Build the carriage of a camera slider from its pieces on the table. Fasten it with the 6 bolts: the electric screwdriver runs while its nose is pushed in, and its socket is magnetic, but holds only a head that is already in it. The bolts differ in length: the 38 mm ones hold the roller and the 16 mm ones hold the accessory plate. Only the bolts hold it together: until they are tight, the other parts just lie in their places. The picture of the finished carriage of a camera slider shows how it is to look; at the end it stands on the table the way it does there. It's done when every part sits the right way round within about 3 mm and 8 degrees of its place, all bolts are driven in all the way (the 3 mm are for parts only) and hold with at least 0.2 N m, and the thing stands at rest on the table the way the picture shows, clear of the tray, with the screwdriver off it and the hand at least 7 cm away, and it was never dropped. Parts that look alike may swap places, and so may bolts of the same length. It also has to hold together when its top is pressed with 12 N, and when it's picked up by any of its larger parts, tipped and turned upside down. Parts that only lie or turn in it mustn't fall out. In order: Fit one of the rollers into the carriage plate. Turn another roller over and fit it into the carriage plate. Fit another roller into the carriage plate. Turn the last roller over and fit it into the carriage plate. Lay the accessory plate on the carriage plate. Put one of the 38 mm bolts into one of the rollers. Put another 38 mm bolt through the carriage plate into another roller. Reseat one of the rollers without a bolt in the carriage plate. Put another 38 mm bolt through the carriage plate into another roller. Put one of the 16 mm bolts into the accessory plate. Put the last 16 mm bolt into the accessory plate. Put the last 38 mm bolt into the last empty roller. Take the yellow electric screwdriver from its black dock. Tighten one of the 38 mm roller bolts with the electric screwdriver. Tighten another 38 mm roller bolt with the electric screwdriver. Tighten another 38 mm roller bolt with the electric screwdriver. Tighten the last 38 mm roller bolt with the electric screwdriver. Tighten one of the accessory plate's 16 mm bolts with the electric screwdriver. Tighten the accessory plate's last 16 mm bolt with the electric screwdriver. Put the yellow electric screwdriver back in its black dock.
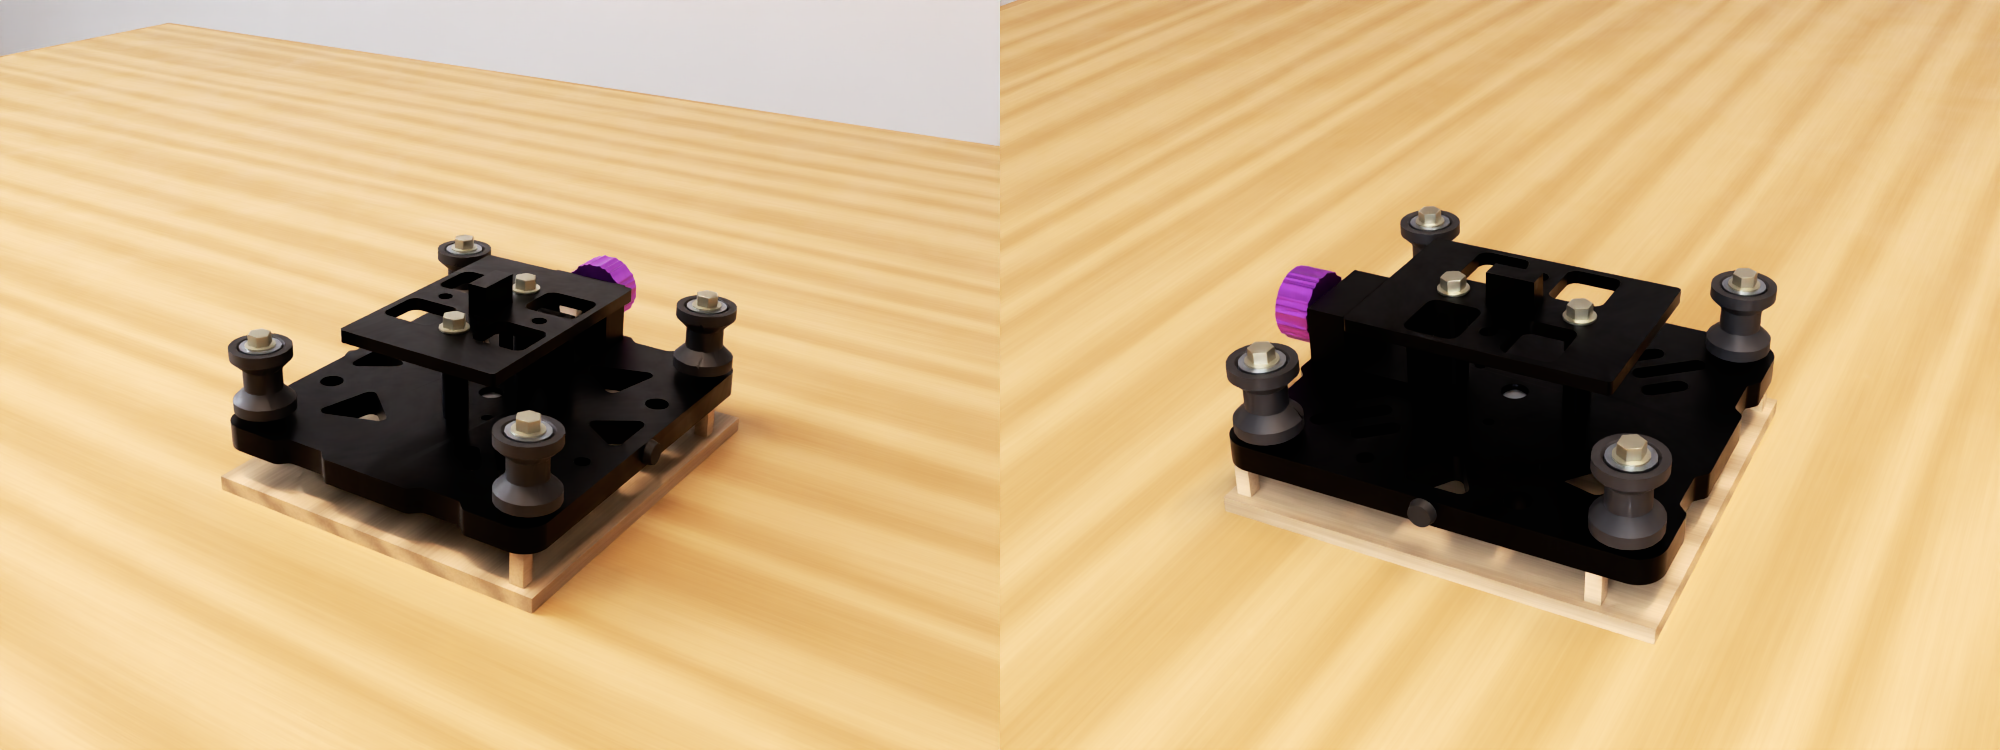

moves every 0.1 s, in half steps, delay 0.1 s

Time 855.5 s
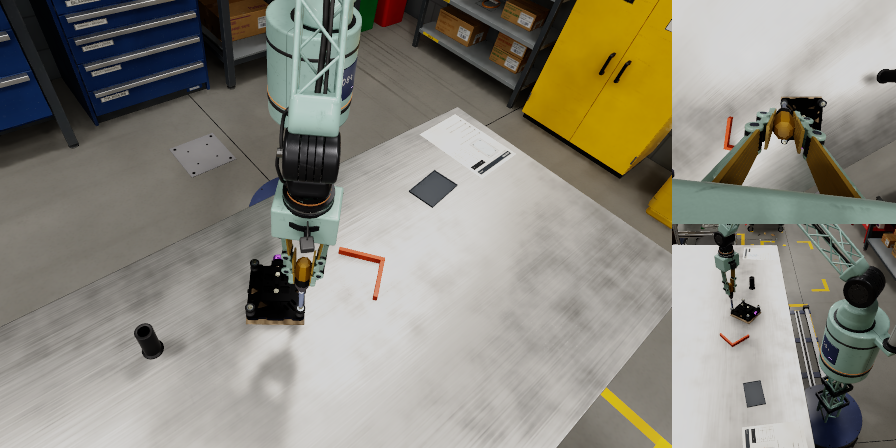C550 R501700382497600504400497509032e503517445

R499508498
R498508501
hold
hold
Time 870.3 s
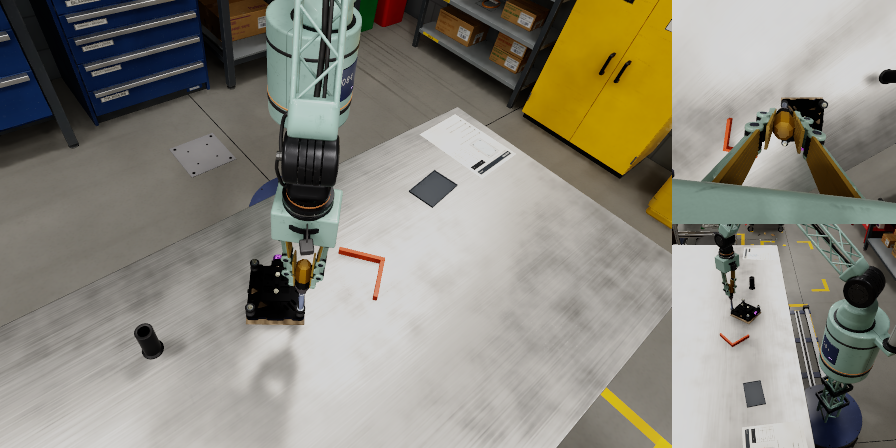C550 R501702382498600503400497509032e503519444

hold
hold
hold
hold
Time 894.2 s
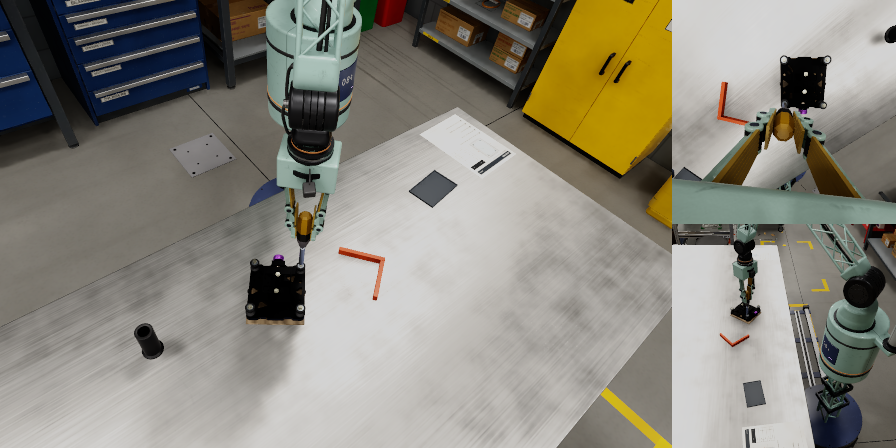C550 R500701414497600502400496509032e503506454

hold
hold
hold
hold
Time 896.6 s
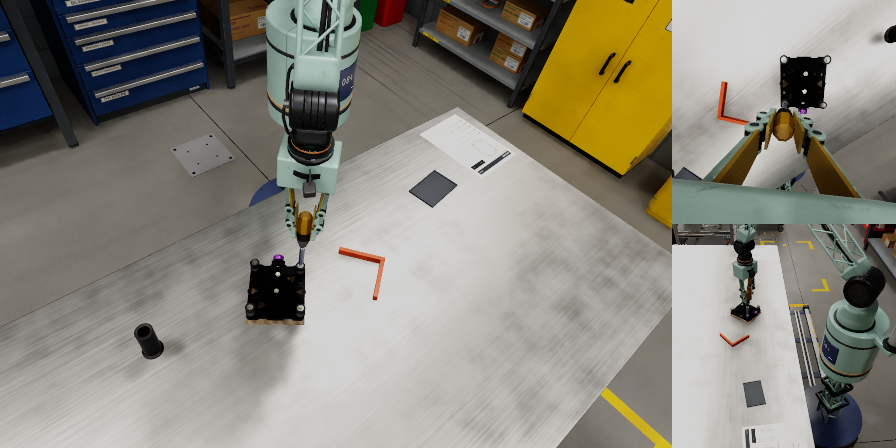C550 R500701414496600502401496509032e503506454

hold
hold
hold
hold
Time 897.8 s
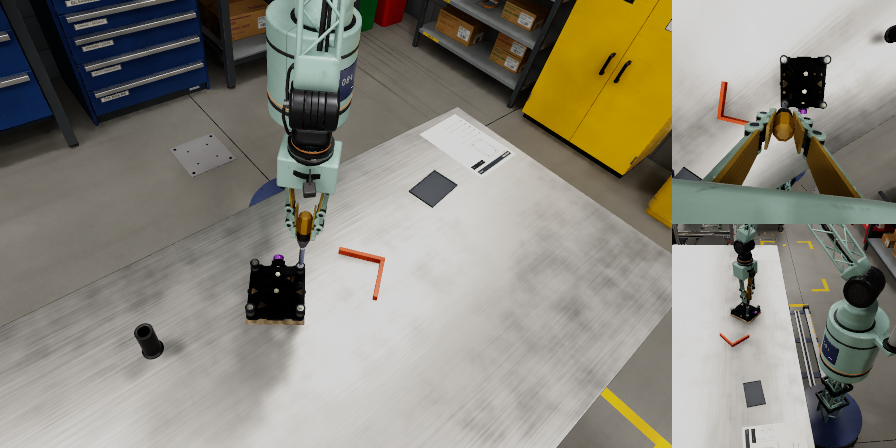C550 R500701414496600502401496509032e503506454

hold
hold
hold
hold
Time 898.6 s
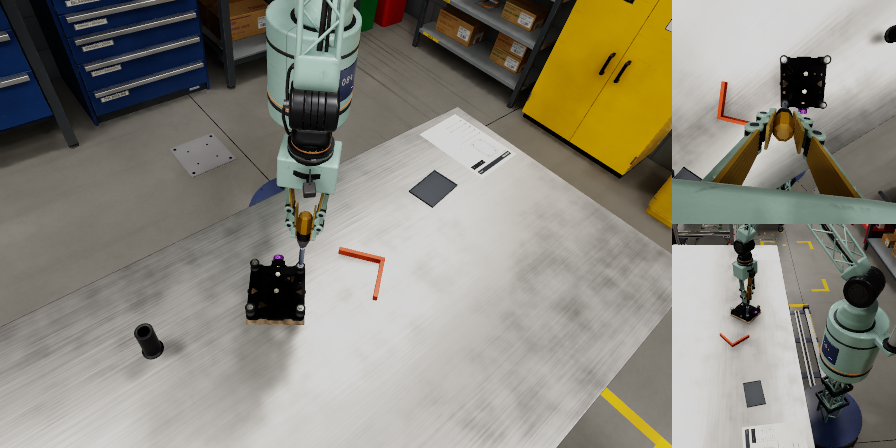C550 R500701414496600502401496509032e503506454

hold
hold
hold
hold
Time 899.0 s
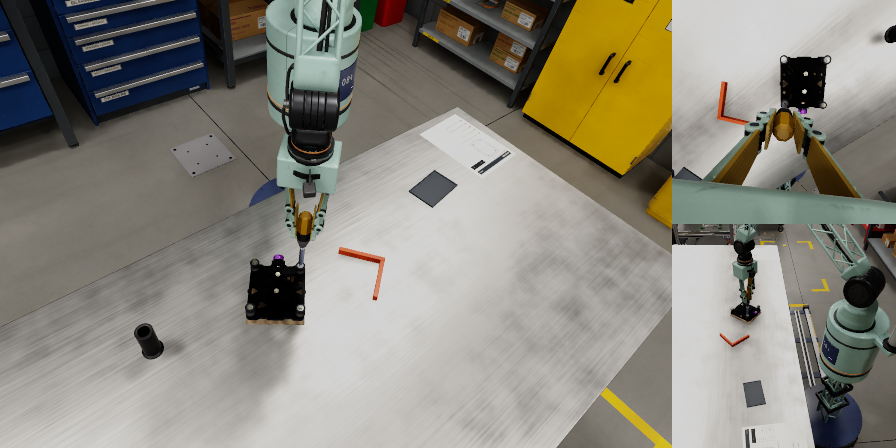C550 R500701414496600502401496509032e503506454

hold
hold
hold
hold
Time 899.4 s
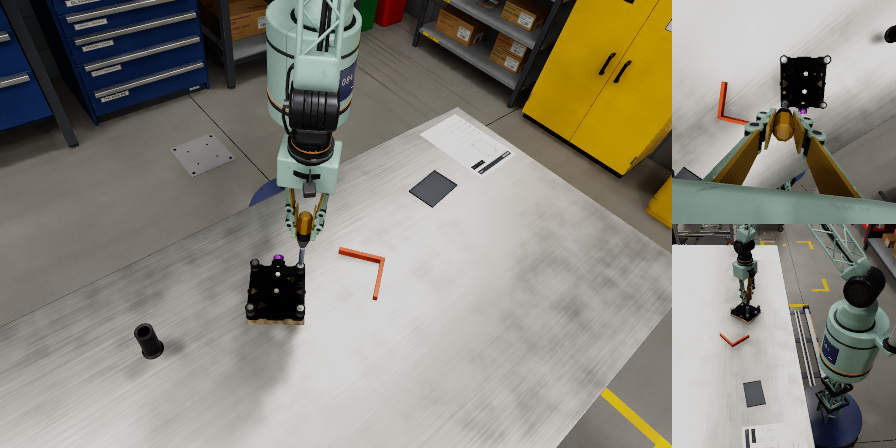C550 R500701414496600502401496509032e503506454

hold
hold
hold
hold
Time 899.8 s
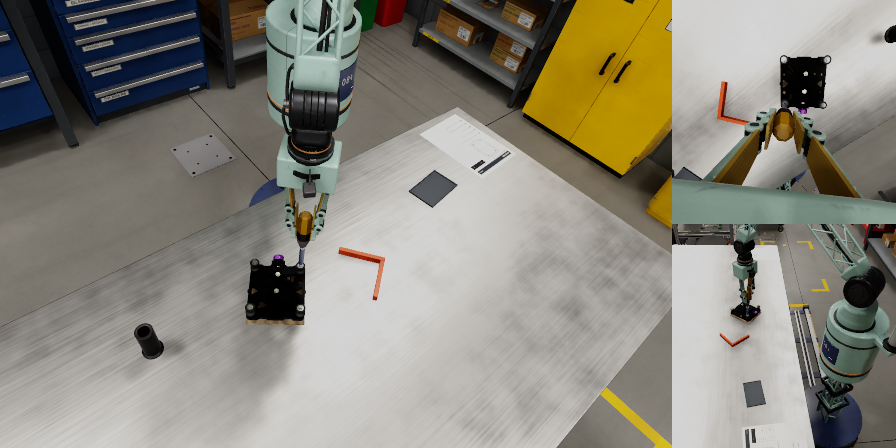C550 R500701414496600502401496509032e503506454

hold
hold
hold
hold
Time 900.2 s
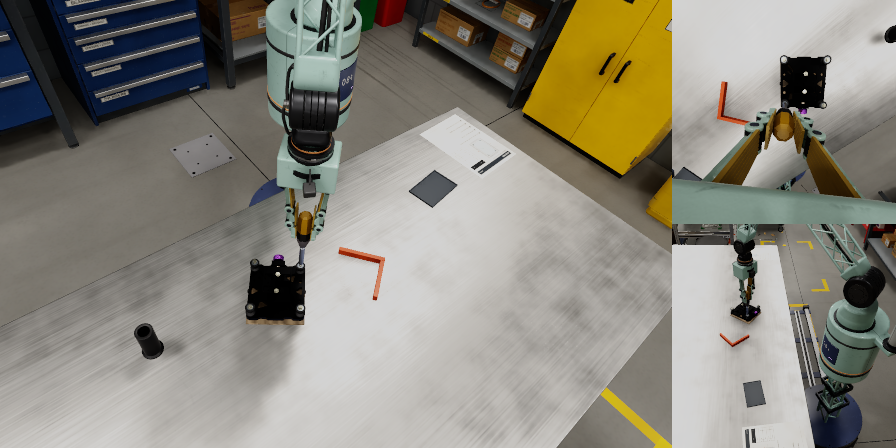C550 R500701414496600502401496509032e503506454

hold
hold
hold
hold
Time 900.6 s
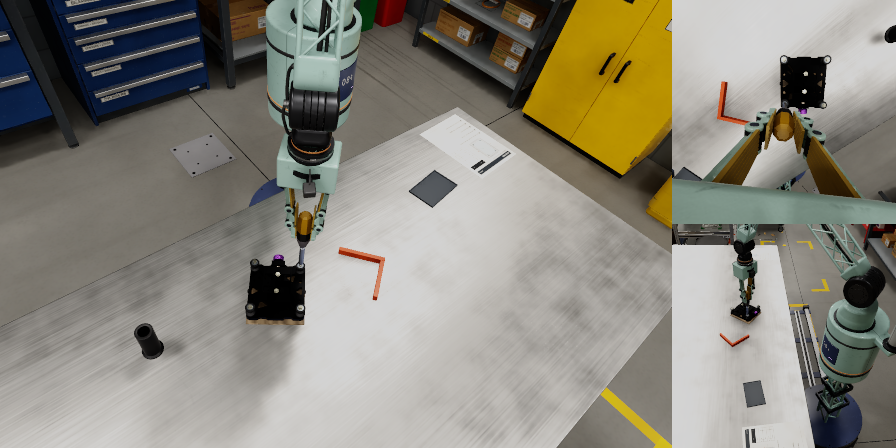C550 R500701414496600502400496509032e503506454

hold
hold
hold
hold
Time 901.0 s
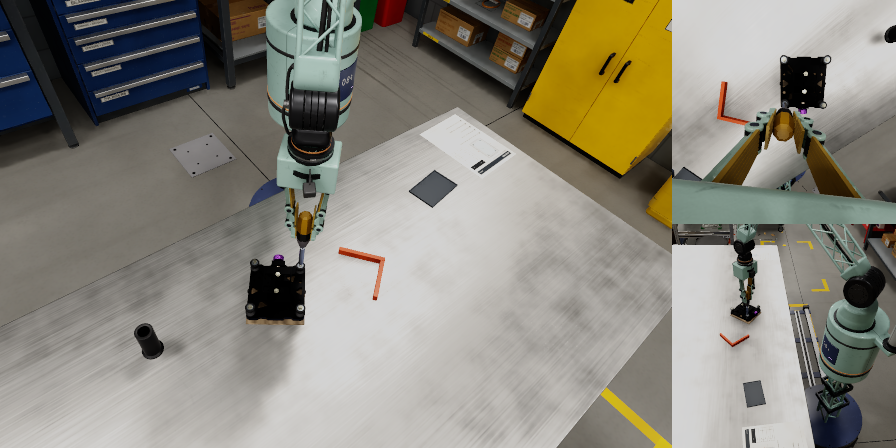C550 R500701414496600502400496509032e503506454

hold
hold
hold
hold
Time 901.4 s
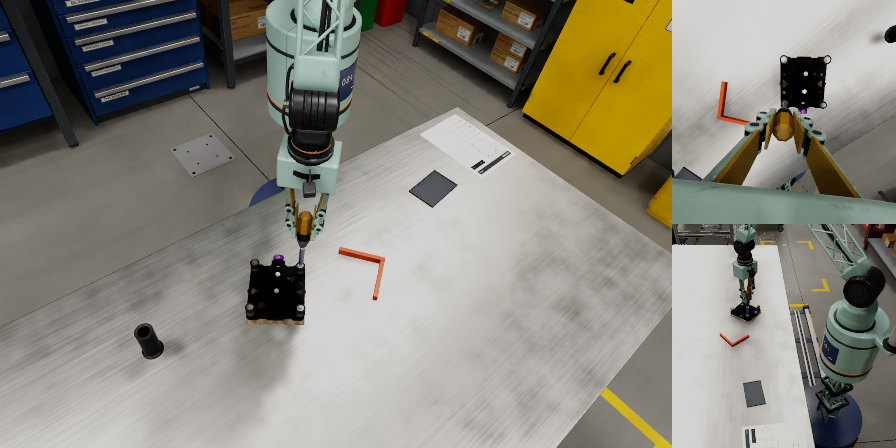C550 R500701414496600502400496509032e503506454

hold
hold
hold
hold
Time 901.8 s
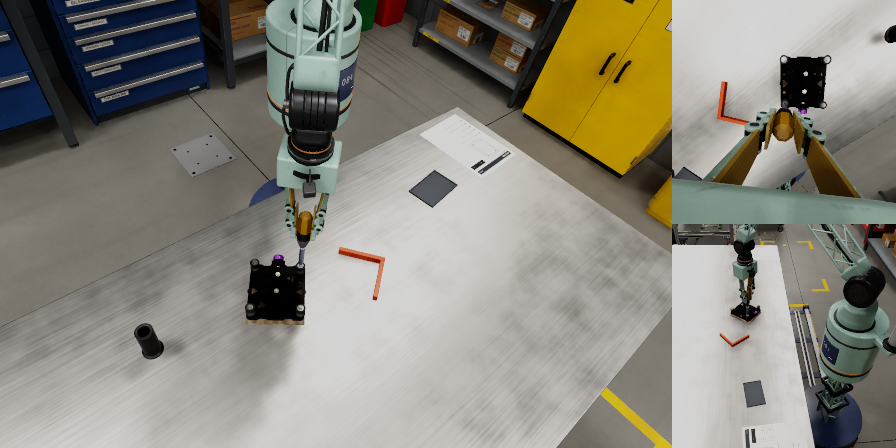C550 R500701414496600502400496509032e503506454

hold
hold
hold
hold
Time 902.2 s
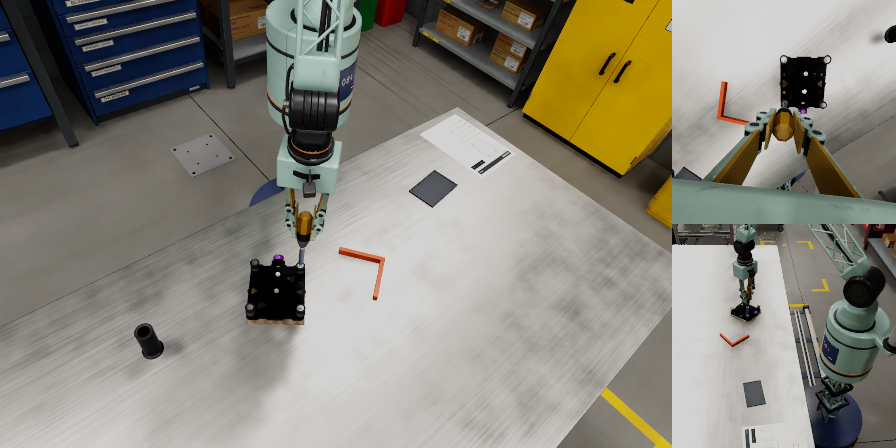C550 R500701414496600502400496509032e503506454

hold
hold
hold
hold
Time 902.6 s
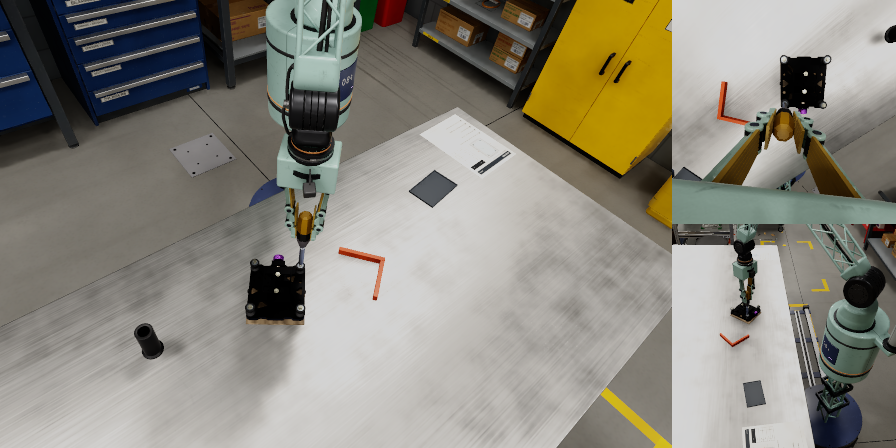C550 R500701414496600502400496509032e503506454

hold
hold
hold
hold
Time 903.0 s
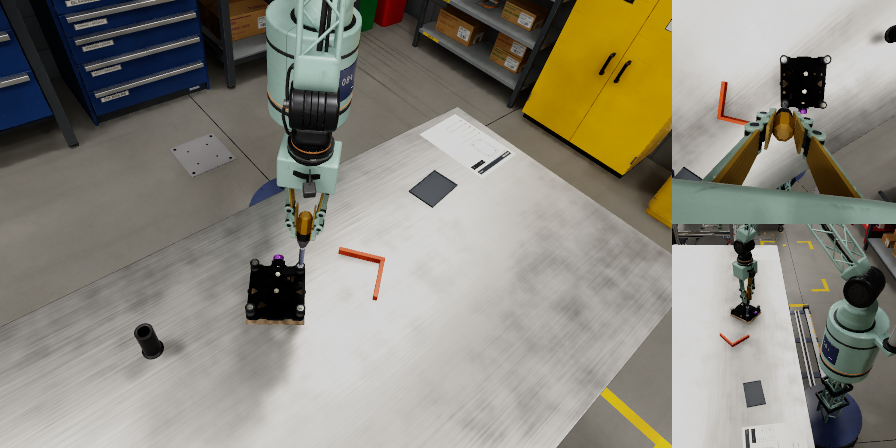C550 R500701414496600502400496509032e503506454

hold
hold
hold
hold
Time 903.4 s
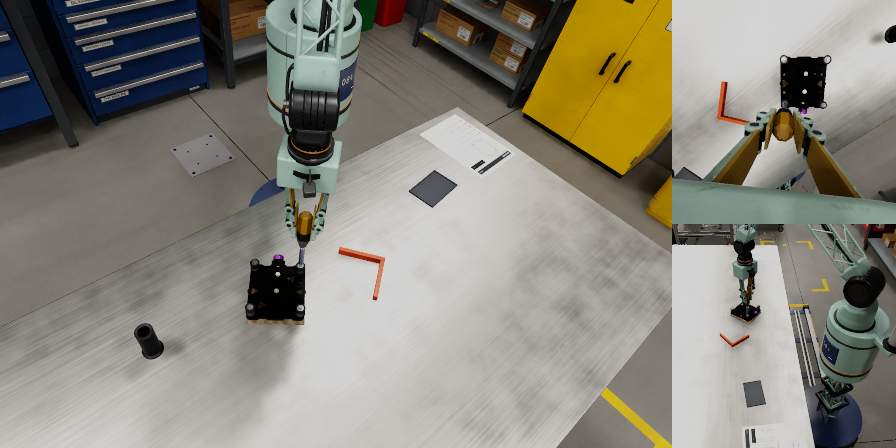C550 R500701414496600502400496509032e503506454

hold
hold
hold
hold
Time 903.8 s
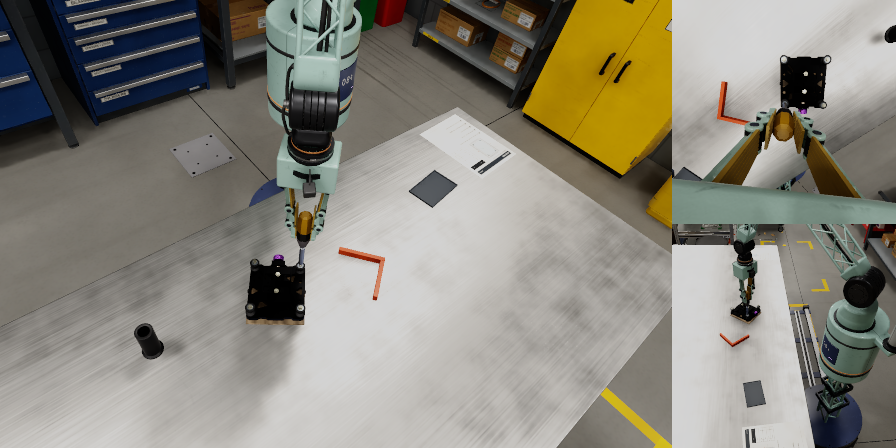C550 R500701414496600502400496509032e503506454

hold
hold
hold
hold
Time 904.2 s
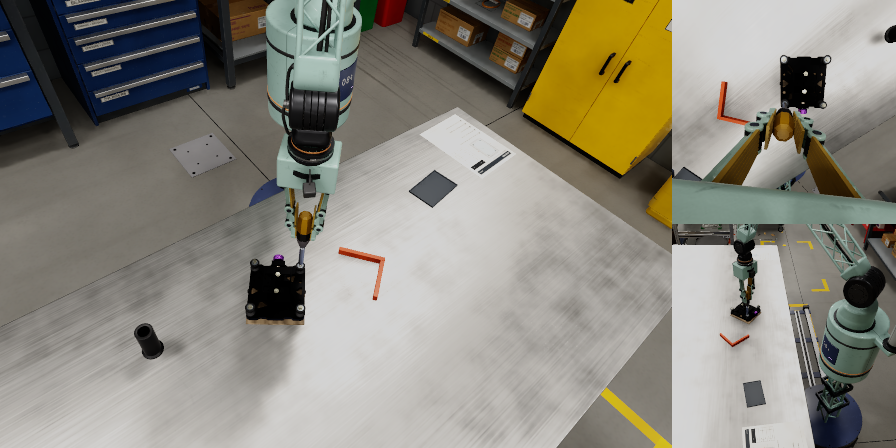C550 R500701414496600502400496509032e503506454

hold
hold
hold
hold
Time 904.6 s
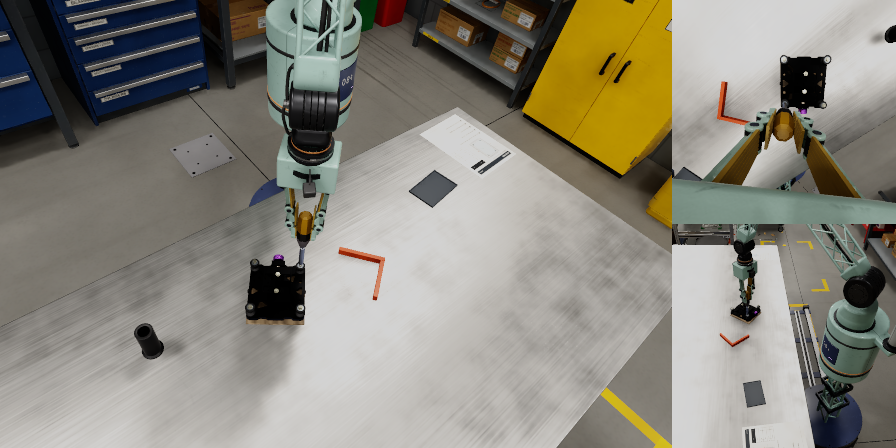C550 R500701414496600502400496509032e503506454

hold
hold
hold
hold
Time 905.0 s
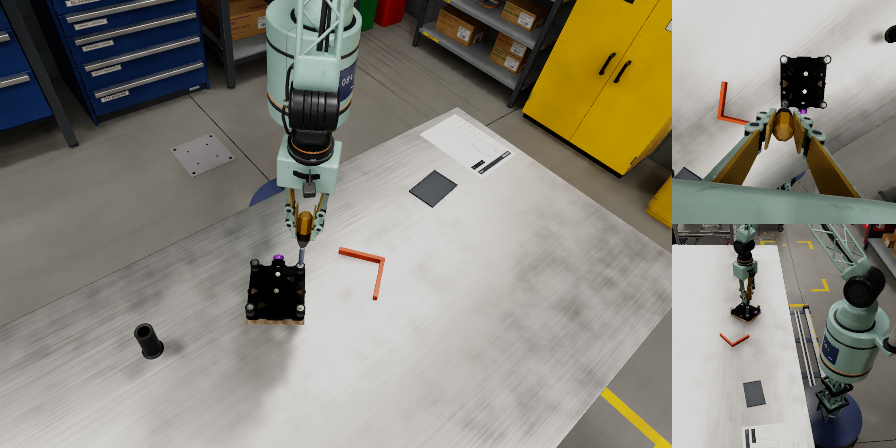C550 R500701414496600502400496509032e503506454

hold
hold
hold
hold
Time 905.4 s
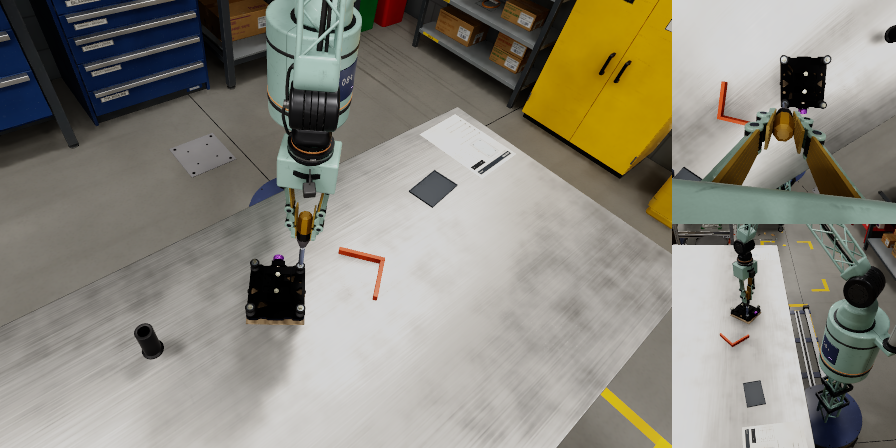C550 R500701414496600502400496509032e503506454

hold
hold
hold
hold
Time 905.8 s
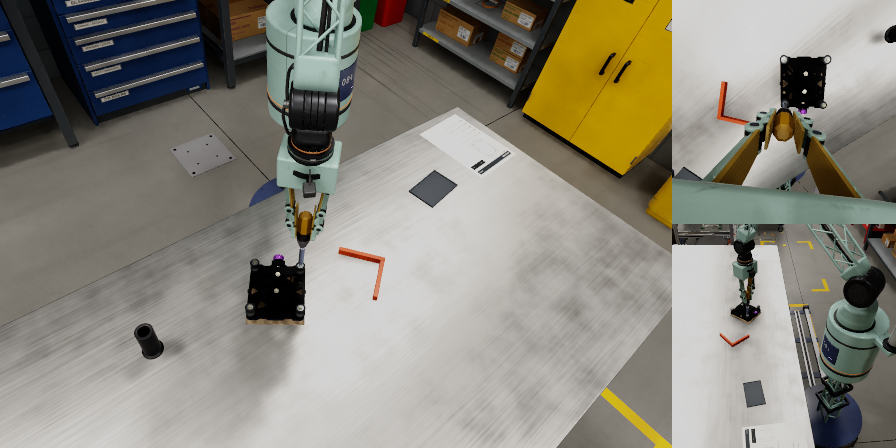C550 R500701414496600502400496509032e503506454

hold
hold
hold
hold
